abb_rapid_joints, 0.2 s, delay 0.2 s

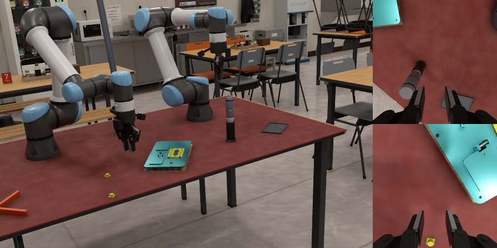R joints 18 7 123 130 90 -91, 450 -154 853, 0 0 -100, 95 32 0, 30. L joints -11 -27 118 91 90 -143, 378 346 1055, 1 0 -100, -74 67 -1, 28. Camera 1955 -728 1427, -83 47 -30, 50 86 -6
T_ROB_R: MoveAbsJ [17.7,6.9,122.9,129.9,89.8,-91.2], vmax, fine, tool0;
T_ROB_R: g_MoveTo 30.4;
T_ROB_L: MoveAbsJ [-11.1,-27.3,118.2,91.2,89.6,-143.1], vmax, fine, tool0;
T_ROB_L: g_MoveTo 28.1;

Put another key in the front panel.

T_ROB_R: MoveAbsJ [5.1,0.4,129.6,129.8,90.1,-88.3], vmax, fine, tool0;
T_ROB_R: g_MoveTo 29.8;
T_ROB_L: MoveAbsJ [-11.0,-27.3,118.2,91.3,89.7,-143.1], vmax, fine, tool0;
